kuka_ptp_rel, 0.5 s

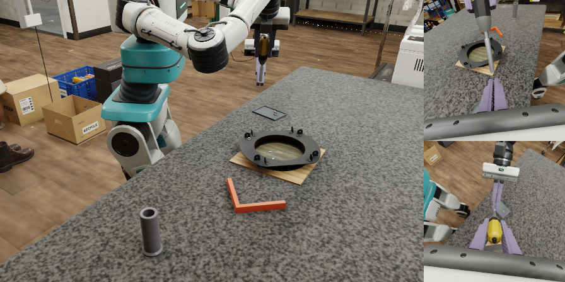R joints 78 44 -60 111 -79 86 -24, 420 -74 1049, 0 50 -87, 100 0 -1, 29. L joints 77 49 -94 109 -69 41 -47, 419 25 912, -1 -74 -67, -100 0 1, 3. Torso joints 373. Base. Camera 377 -1290 1400, -9 87 -49, 99 10 0

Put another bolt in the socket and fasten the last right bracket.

R: GRIP(19.3)
L: PTP_REL {A1 0.41, A2 -1.35, A3 -0.15, A4 -0.27, A5 -0.76, A6 -0.33, A7 1.53}
L: GRIP(0.0)
